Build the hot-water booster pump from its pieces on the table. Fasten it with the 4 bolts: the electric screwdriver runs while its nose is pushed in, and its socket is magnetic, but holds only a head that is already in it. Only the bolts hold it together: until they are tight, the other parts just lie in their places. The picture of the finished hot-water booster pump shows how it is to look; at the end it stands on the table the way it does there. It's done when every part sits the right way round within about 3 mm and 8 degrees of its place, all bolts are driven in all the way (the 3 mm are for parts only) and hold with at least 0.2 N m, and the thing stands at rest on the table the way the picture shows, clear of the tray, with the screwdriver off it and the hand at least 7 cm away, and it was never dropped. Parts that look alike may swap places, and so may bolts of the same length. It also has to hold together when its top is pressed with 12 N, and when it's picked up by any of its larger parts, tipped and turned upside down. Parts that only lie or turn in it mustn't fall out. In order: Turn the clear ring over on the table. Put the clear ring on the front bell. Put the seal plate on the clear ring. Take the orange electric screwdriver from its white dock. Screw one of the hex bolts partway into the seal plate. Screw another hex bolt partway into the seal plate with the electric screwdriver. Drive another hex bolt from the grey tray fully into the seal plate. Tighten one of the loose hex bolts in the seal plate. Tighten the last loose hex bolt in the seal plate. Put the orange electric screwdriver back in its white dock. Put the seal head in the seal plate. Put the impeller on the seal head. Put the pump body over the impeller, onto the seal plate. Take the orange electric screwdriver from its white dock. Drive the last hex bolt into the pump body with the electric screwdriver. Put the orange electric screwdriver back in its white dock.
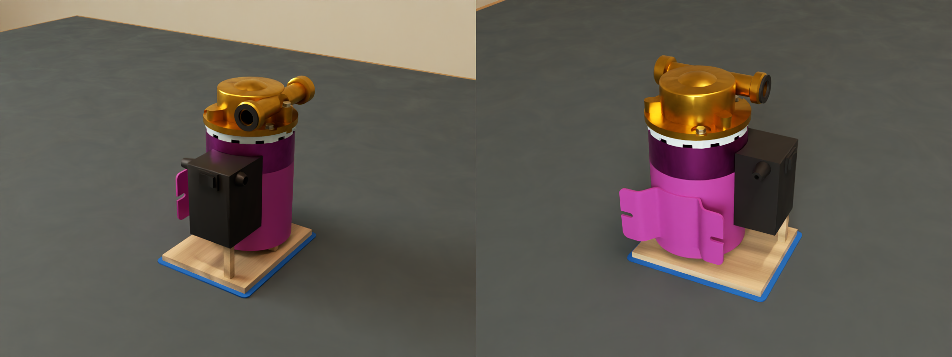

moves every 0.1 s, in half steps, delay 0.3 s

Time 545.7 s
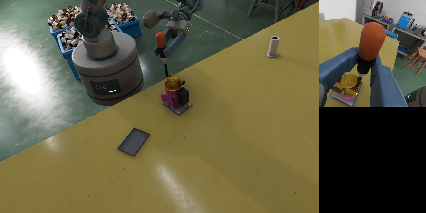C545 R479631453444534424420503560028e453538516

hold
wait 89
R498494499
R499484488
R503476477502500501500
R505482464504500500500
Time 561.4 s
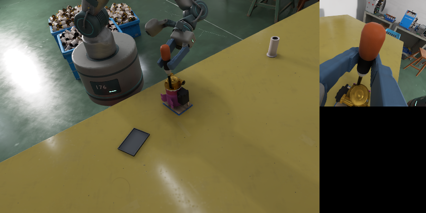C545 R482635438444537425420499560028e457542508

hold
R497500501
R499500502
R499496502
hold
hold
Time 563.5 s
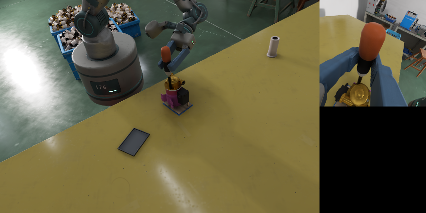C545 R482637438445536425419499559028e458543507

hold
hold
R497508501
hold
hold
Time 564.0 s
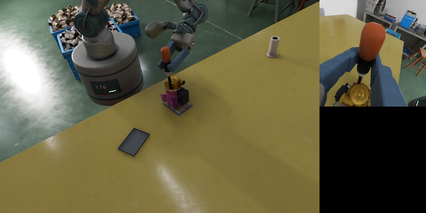C545 R482638439444536425420499560028e459544507

hold
hold
hold
hold
hold
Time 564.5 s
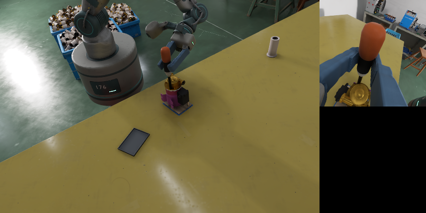C545 R482638439444536425420500560028e459544507

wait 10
R497504501
R497496501
R497484501
R497472501
R497462501
R496460503
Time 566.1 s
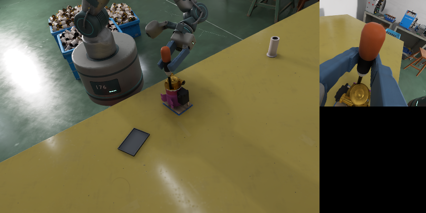C545 R482637438444536425420499560028e458543507

R497468501
R499480502
hold
hold
hold
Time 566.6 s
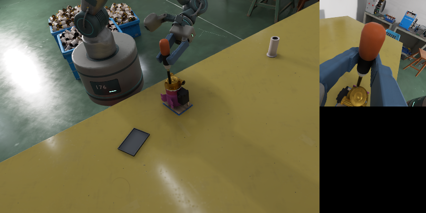C545 R482629438445537426420499560028e453540509

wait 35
R497494505
R494486521498500499500
R489480539496500498500
R486482554495500497500
R487492556494500499500
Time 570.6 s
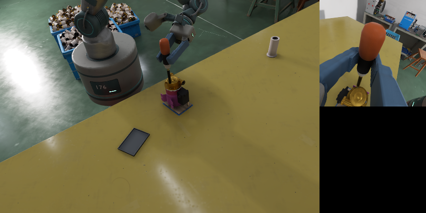C545 R482629438444537426420499560028e453540509

R489502548496502500500
R491508536498502499500
R493506519
hold
hold
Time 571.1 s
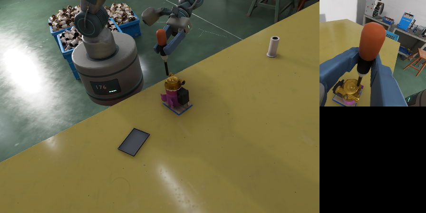C545 R480627451445534424420503559028e451537515

hold
R498496504
hold
hold
hold
hold
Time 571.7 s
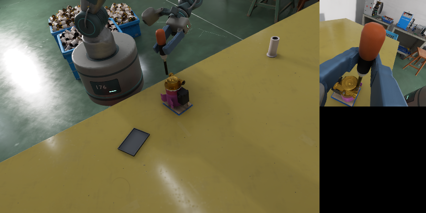C545 R479628453445534424420503560028e451537516

hold
R499498502
R499504502
R497508501
R497508501
R497506501
R499506502
R499506502
R498506504
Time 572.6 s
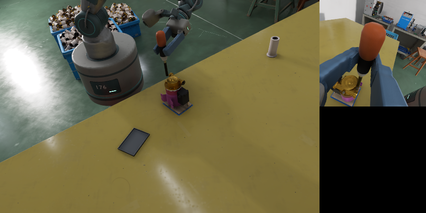C545 R479630453445534424420503560028e452538516

R498504504
R499504502
R499506502
R497504501
R497504501
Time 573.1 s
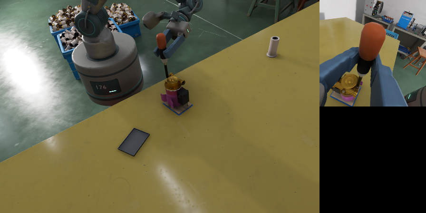C545 R479633453445534424420503560028e454539515

R497502501
R499502502
R499502502
R499502502
hold
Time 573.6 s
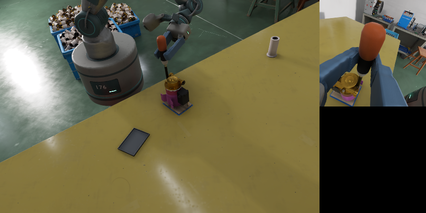C545 R479635452445534424420503560028e455540515

R498500504
hold
R499500502
R499500502
hold
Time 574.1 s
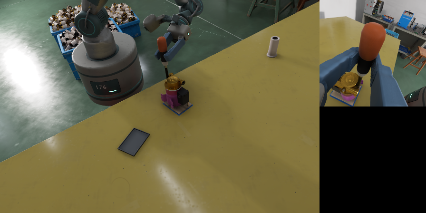C545 R479636452445534424420503560028e456540515

R497496501
hold
hold
hold
hold
hold
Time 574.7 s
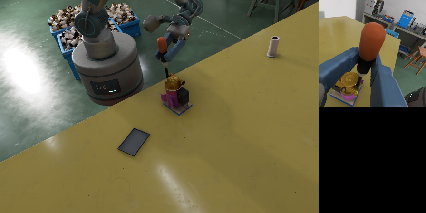C545 R479636452445535424420503560028e456541515

hold
R498500504
R498504504
R497508501
R497506501
R497504501
hold
R497504501
R496504503
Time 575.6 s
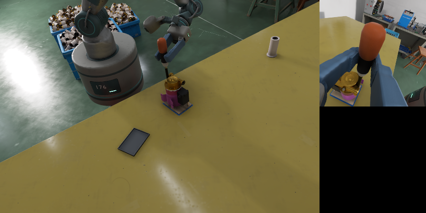C545 R479637453445534424420503560028e457541515

R497506501
hold
R497504501
R497504501
R497506501
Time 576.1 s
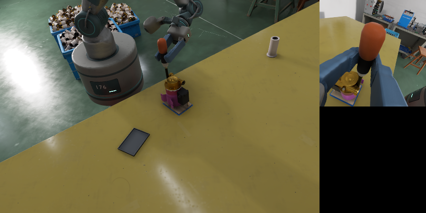C545 R479638453445534424420503560028e457541514

hold
hold
hold
R497508501
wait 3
R497506501
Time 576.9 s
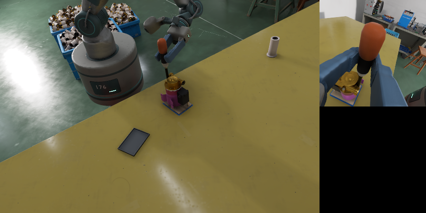C545 R479638453445534424420504560028e457541514

hold
hold
R497508501
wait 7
R498502499
R497492501
R497480501
R496470503500500500500
R496460503
R495462504
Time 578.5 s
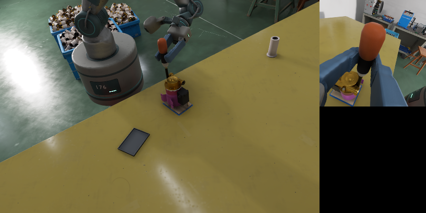C545 R479637453445534424420503560028e457541515

R496470503
hold
hold
hold
hold
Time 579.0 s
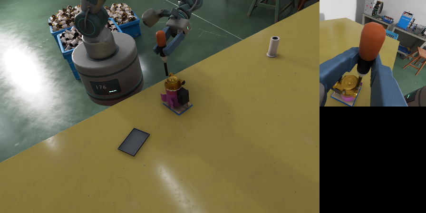C545 R479629453445535424420503560028e452538516

hold
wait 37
R502494505501498498500
R515484510505492496500
R531478518509484491500
R548484525513478484500
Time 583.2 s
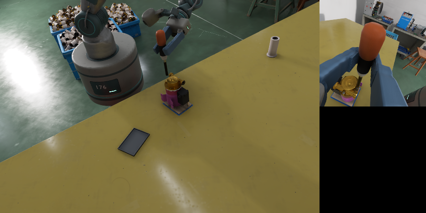C545 R479629453445534424420503560028e452538516

R560494528515472483500
R568498530515470483500
R569500533515468483500
R570498534515468483500
R571498532514468485500
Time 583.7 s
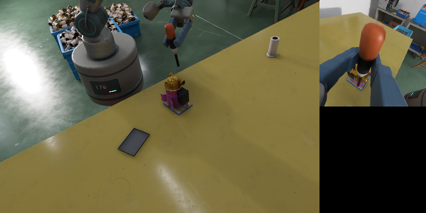C545 R491627458464547420410506544028e445534520

R575498534512466486500
R577498535512464486500
R579496538512464486500
R581494539509464487500
R585496541508464488500
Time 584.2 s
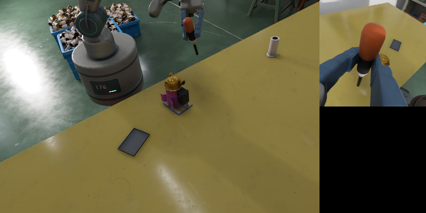C545 R511627467495560420403514517028e439531524

R590498544505464489500
R593498546503464490500
R597496548500464491500
R599494548497466492500
R599494548495470493500
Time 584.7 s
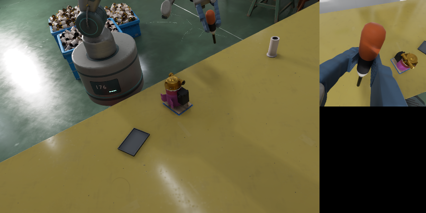C545 R534627477526565428404524486028e439531526

R599496548491474495500
R599496548486476497500
R597494548483480498500
R597492548483484498500
R596492545482490500500
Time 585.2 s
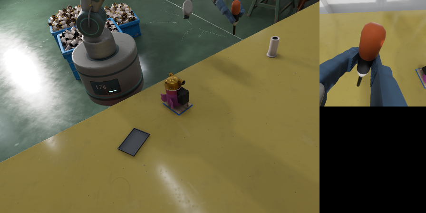C545 R561627490547560435412526460028e449535528

R594496544479492501500
R594498544477496502500
R594496544477498502500
R597498543476502503500
R592500540476504503500
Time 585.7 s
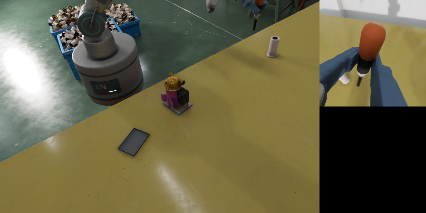C545 R587626502553550432417516447028e466548535

R578512536479504502500
R560520528482504500500
R532526516489504499500
R511526505
R498514499
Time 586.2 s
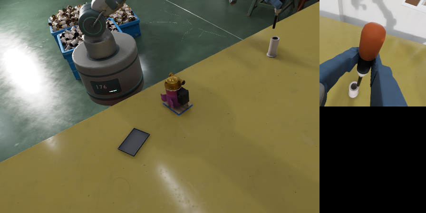C545 R610628513549538421415502448028e487575544

hold
hold
R496496498500500500500
hold
hold
hold
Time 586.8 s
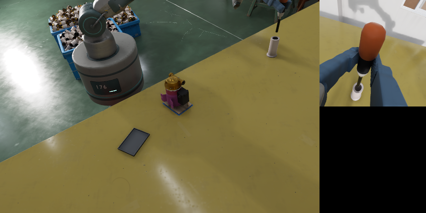C545 R613633514548535419414501449028e492586547

hold
R496508498
R496532495
R496554494498500499500
R497566496
R497570501
R497572501
R496562500
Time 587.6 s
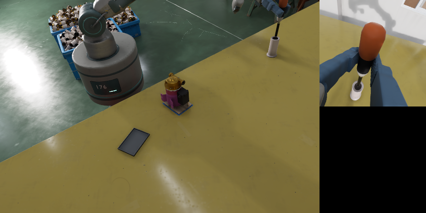C545 R613640513548534419414500449028e493588547

R496546500
R496526500
hold
hold
hold
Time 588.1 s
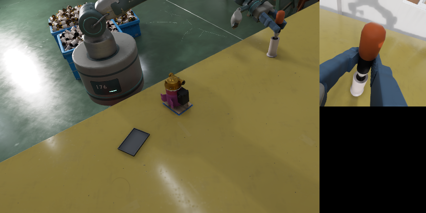C545 R613657513548534419414500449028e497598548

R498498499
hold
hold
hold
R496498500
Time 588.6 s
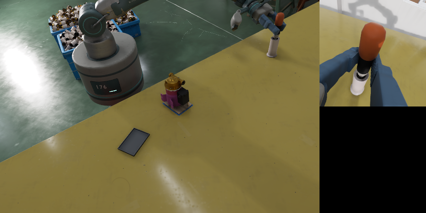C545 R613659514548534419414500449028e497598548

R494500499
R496502500
R496502498
R498504499
R496504498
R496502500
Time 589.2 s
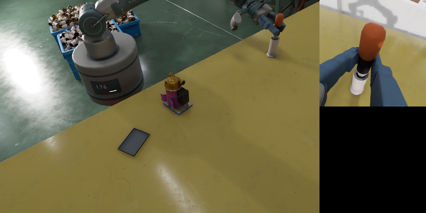C545 R613660513548534419414500449028e497599548

R496500500
R497500501
R496502498
R496502498
R496496498
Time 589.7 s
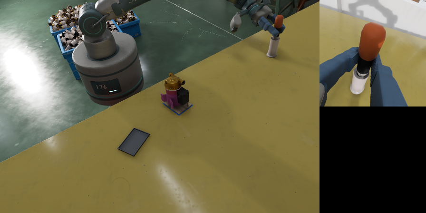C545 R613662513548534419414500449028e497600548

hold
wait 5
R495496497500500500528
hold
hold
R495496497
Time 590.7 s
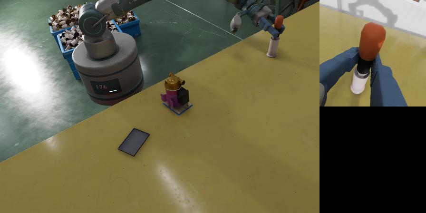C545 R613662514548534419414500449028e497600548

hold
hold
hold
hold
hold
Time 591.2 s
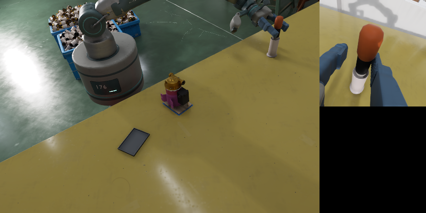C545 R613662513548534419414500449056e497599548

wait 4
R491498509
R483498520
R475494536
R469492547
R471490548
R477488536
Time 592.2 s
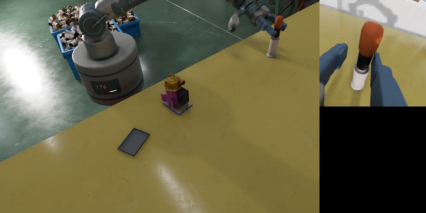C545 R611662516548534419414501449056e496598549

R485490520
hold
hold
hold
hold
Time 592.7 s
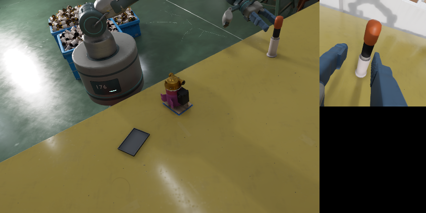C545 R605660526548534419414500449056e494593554

hold
hold
hold
hold
hold
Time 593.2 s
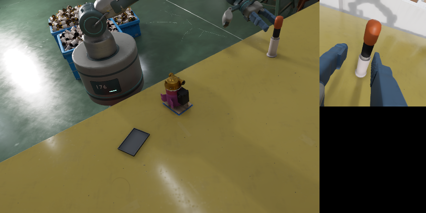C545 R605660525548534419414500449056e493593554

hold
hold
hold
hold
hold
